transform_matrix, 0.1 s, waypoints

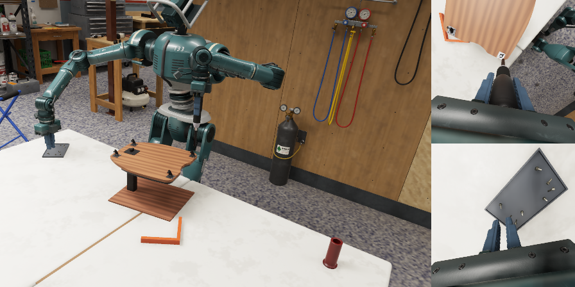R 515 -372 53, -1 4 -100, -99 -13 0, 12. L 351 332 376, 1 0 -100, -92 -40 -1, 35. Base. Camera 1404 1003 808, -80 -44 -41, -52 85 10
right matrix: 0.130 -0.992 -0.006 0.515 -0.991 -0.130 0.039 -0.372 -0.040 0.001 -0.999 0.053; gripper: 0.012
left matrix: 0.403 -0.915 0.006 0.351 -0.915 -0.403 0.003 0.332 0.000 -0.007 -1.000 0.376; gripper: 0.035
base: 0.000 0.000 0.000

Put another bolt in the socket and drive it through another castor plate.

right matrix: 0.043 -0.999 0.001 0.517 -0.999 -0.043 -0.004 -0.383 0.004 -0.001 -1.000 0.047
left matrix: 0.403 -0.915 0.007 0.348 -0.915 -0.403 0.002 0.339 0.001 -0.007 -1.000 0.375; gripper: 0.020
